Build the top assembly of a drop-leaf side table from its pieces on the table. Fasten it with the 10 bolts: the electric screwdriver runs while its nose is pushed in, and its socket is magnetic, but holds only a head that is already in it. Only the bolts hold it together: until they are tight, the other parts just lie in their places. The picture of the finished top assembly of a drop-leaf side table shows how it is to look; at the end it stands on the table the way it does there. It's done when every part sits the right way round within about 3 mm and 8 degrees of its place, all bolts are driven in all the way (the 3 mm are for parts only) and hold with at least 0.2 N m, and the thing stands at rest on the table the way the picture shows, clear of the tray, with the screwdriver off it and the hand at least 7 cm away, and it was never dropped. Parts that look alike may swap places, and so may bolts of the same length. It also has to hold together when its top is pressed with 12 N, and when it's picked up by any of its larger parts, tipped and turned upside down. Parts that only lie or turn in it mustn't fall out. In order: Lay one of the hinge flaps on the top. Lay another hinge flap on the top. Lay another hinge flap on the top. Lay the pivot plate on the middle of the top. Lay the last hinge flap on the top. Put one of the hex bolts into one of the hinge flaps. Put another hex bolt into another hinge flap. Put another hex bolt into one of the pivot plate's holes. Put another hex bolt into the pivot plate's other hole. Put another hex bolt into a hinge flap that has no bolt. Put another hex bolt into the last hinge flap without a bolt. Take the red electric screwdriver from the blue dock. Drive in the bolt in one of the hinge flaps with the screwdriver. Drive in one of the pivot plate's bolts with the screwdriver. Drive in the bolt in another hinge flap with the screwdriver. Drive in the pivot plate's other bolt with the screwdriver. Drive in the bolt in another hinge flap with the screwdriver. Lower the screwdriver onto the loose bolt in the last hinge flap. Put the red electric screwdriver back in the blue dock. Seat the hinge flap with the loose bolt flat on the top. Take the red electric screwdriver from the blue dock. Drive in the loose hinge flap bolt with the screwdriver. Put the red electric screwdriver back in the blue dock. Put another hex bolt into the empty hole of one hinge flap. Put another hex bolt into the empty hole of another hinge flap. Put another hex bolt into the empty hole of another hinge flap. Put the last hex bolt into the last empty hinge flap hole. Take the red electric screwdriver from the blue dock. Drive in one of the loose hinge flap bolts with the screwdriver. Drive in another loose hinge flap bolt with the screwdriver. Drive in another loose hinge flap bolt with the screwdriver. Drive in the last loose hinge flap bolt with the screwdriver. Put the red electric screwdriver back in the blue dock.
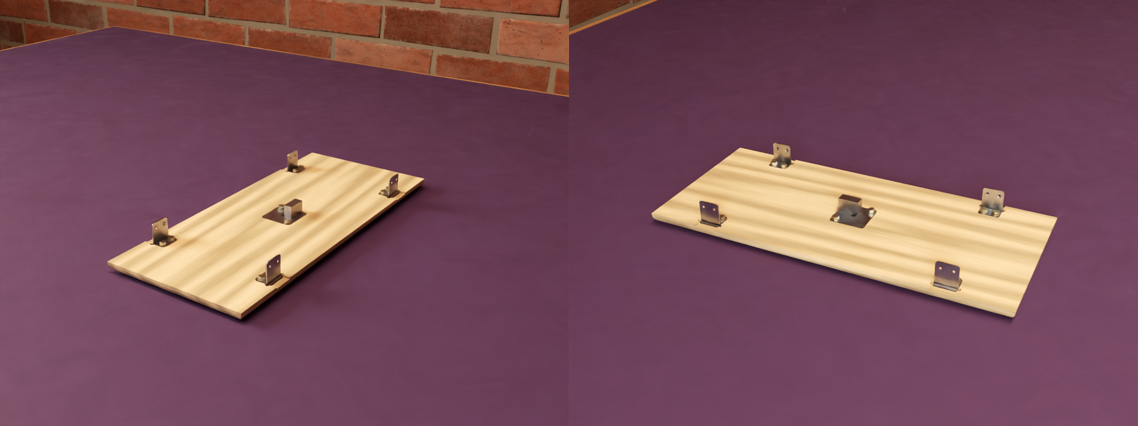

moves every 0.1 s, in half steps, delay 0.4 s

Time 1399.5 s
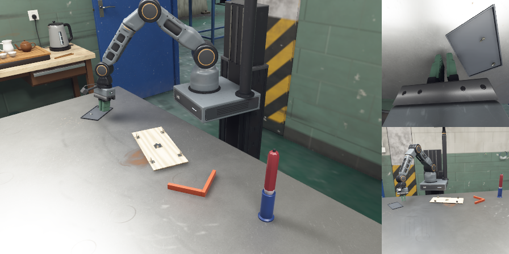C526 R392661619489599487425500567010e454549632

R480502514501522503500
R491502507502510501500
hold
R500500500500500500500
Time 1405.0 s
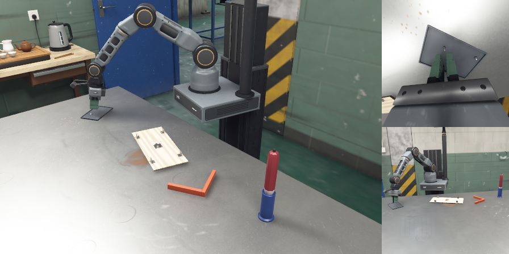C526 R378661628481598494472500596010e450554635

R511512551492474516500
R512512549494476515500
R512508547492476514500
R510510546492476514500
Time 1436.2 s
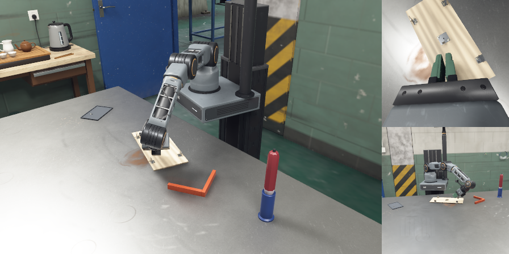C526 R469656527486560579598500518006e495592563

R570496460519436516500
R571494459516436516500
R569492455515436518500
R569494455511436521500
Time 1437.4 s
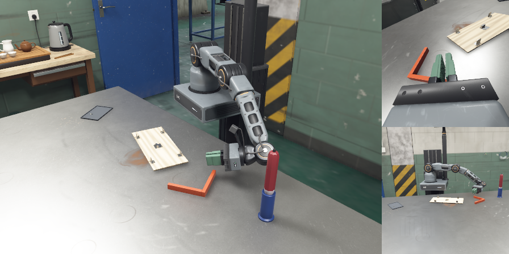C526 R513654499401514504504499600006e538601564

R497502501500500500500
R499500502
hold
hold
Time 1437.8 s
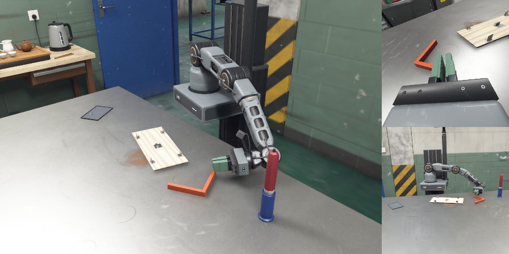C526 R516658496401510492492500600006e541605566

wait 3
R497500501
R497502501
R498504499
R500504500
R499504502
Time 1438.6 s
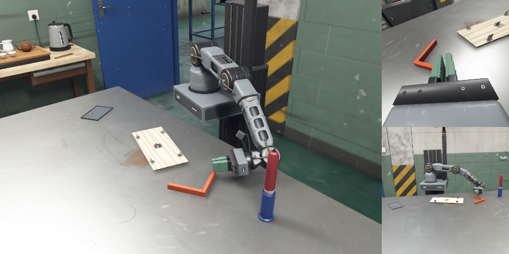C526 R516658497401510492492499600006e541604566

R497506501
R498506499
R500504500
R500500500
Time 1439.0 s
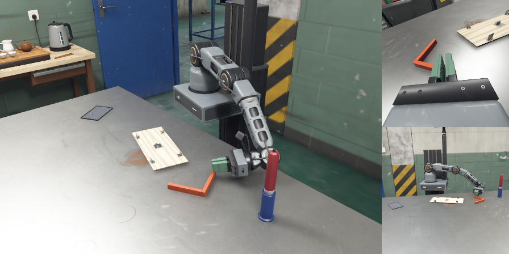C526 R516659497401510492492500600006e541605566

hold
hold
hold
hold
hold
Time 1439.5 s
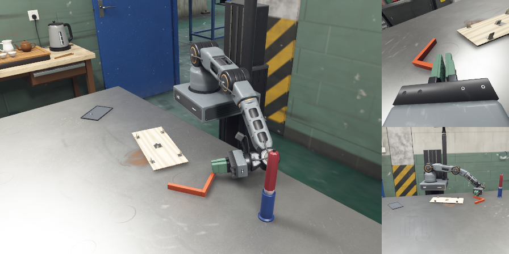C526 R516659496401510492492499600006e541606566

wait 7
R500500500500500500514
hold
hold
hold
hold
hold
R500500500500500496500
R498500499502500489500
R497500501501502479500
R495500501501506463500
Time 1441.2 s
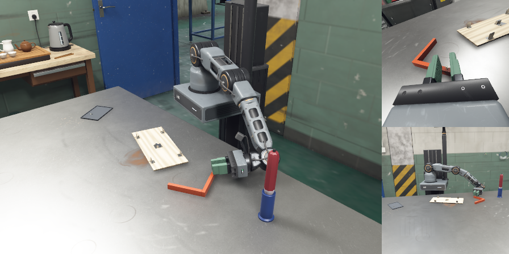C526 R516659496401510492492499600020e541606566

R493498500502512450500
R493500500502520443500
R495502501498528441500
R495502504494532443500
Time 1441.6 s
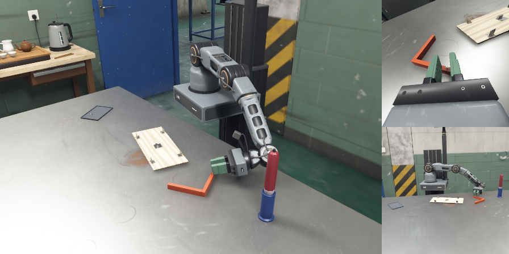C526 R515660497403521493493500600020e541602565

R495502504492536447500
R497504505489542449500
R497506505487544452500
R499506506483548458500
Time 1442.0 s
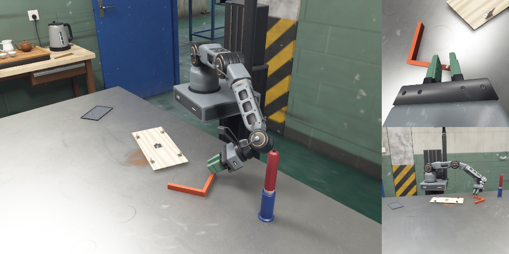C526 R514660497423563510513500599020e534587564

R500506507480550460500
R502506508478552463500
R502504508476552470500
R505504508474554473500
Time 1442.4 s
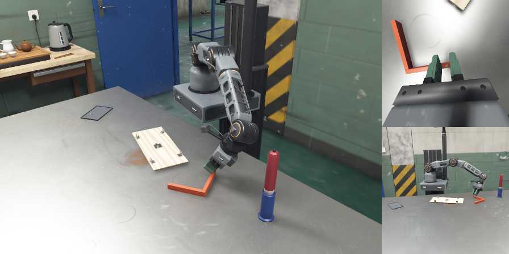C526 R513661498451585521540500592020e527583563

R506504506472552476500
R504504505472548481500
R505504503478540487500
R503502502485530491500
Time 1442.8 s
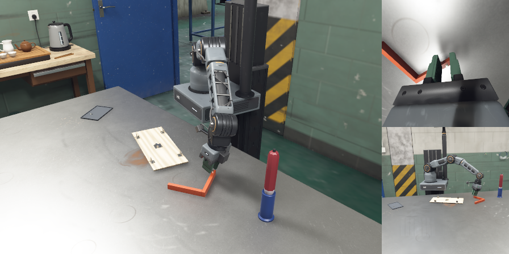C526 R514663500486598516576500565020e518572566

R502502501491518495500
hold
hold
hold
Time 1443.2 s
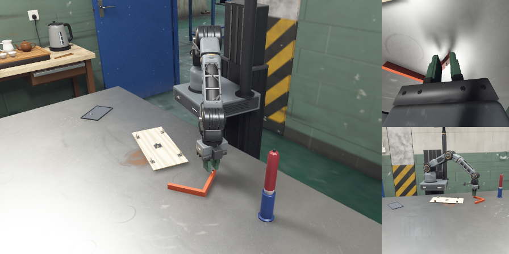C526 R515664501499600502592500539020e515564569

hold
hold
hold
hold
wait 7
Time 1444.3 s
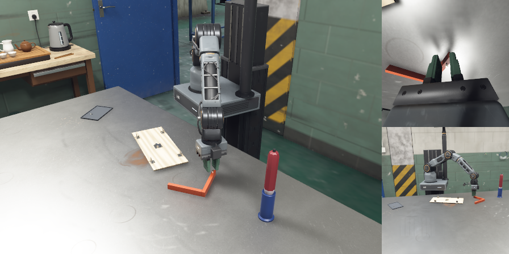C526 R515664501500600500593500537020e515564569

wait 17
R502500501500500500496
hold
hold
hold
hold
R500500500500500500496
hold
R500500500500500500497
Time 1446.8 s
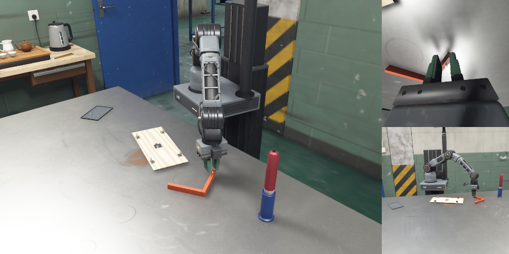C526 R515664501500600500593500537016e515564569

hold
R500498500500500500497
hold
hold
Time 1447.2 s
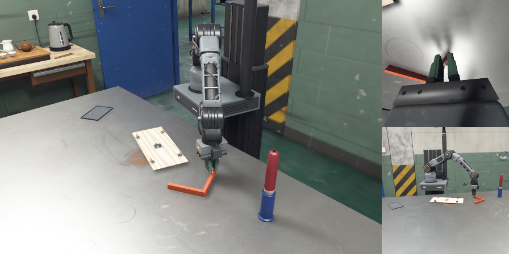C526 R515664501500600500593500537009e515564569

hold
hold
R500500500500500500506
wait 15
R498494499
R497484501
R481478505500514500500
R458480512500532500500
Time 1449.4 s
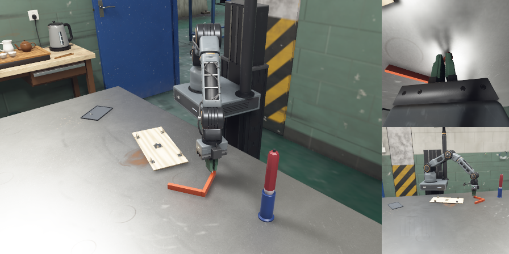C526 R515664501500600500593500537006e515564569

R434488521500548500500
R418496528500558500500
R410500530500562500500
R407498531500562500500
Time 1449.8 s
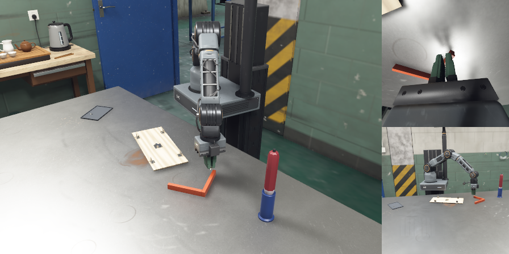C526 R513661501500600500595500530006e514562570

R408496533500562500500
R408496533500562500500
R412494531502562501500
R413494529502562501500
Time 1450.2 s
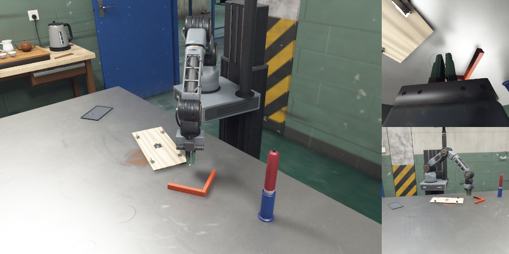C526 R492659508500600500598500481006e503557574

R418496528499558502500
R426500526499552502500
R445500518500538500500
R467500513500524500500
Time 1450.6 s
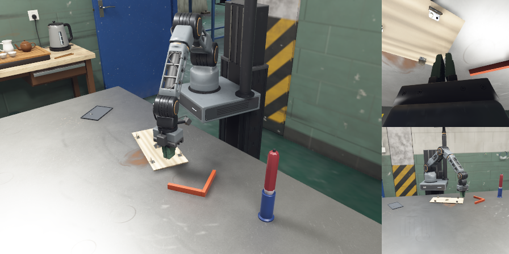C526 R473658515500600500579500439006e494555577

R484500507502512501500
hold
R500500500500500500500
hold
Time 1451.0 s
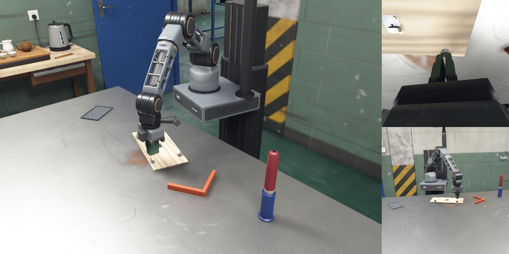C526 R461658519500600500559500419006e488555579

hold
hold
hold
hold
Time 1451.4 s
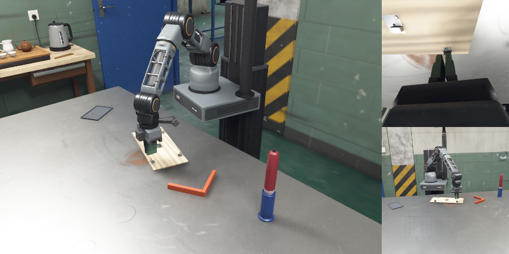C526 R460658520500600500556500417006e487555580

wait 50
R502500501
R507500504
R514502508
R521508512
R519516511
R513524505
R507526504
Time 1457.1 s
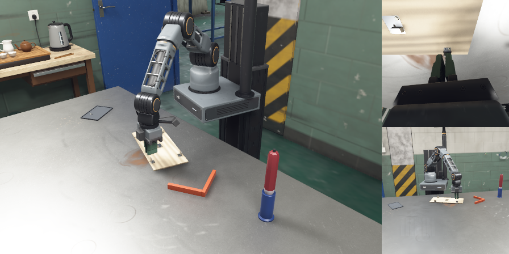C526 R461658520500600500556500417006e488554580

R504522505
R502516504
R500510500
R501506498
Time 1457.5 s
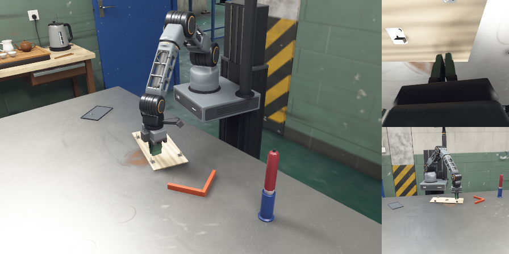C526 R465662522500600500556501417006e489554580

R500502500
hold
hold
hold
